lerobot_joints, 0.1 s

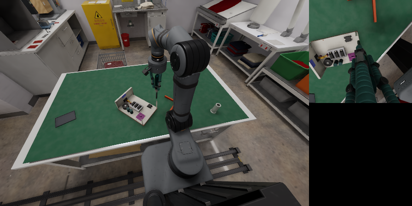R joints 4 -13 3 102 -27 89 -2, 499 26 281, 0 -1 -100, -27 -96 0, 30. Torso joints 701. Base. Camera 12 153 767, 58 -13 -80, -22 -98 0
{"j1.pos": 4.4, "j2.pos": -12.6, "j3.pos": 3.0, "j4.pos": 102.1, "j5.pos": -26.8, "j6.pos": 88.6, "j7.pos": -2.1, "grip.pos": 23, "t1.pos": 701.1, "forward.pos": 0.0, "left.pos": 0.0, "turn_left.pos": 0.0}

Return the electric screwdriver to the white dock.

{"j1.pos": 9.8, "j2.pos": -11.7, "j3.pos": 0.4, "j4.pos": 105.2, "j5.pos": -27.1, "j6.pos": 88.4, "j7.pos": -8.2, "grip.pos": 0, "t1.pos": 701.2, "forward.pos": 0.0, "left.pos": 0.1, "turn_left.pos": 0.0}
